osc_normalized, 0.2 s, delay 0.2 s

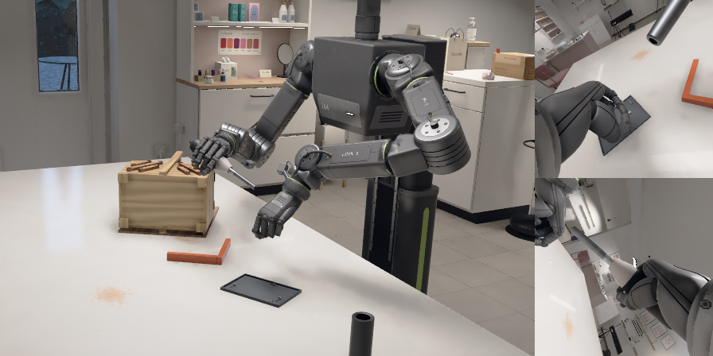R 533 71 220, 72 38 -58, 19 70 69, 0, tips 13 38 102, 17 47 104, 5 28 96, -11 39 103, -24 40 91. L 450 218 94, 8 -21 -97, -94 -34 0, 0, tips 16 -34 90, 17 -45 91, 5 -38 53, -9 -36 47, -18 -35 43. Base. Camera 1152 1484 622, -47 -84 -26, -88 48 4

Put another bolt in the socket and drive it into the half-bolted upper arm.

[-0.002, 0.009, -0.233, 0.104, 0.146, -0.094, 1.00, 0.000, 0.000, 0.000, 0.000, 0.000, 0.000, 0.000, 0.000, 0.000, 0.000, 0.000, 0.000, 0.000, 0.000, 0.000, 0.000, 0.000, 0.000, 0.000, 0.000, 0.000, 1.00, 0.000, 0.000, 0.000, 0.000, 0.000, 0.000, 0.000, 0.000, 0.000, 0.000, 0.000, 0.000, 0.000, 0.000, 0.000, 0.000, 0.000, 0.000]
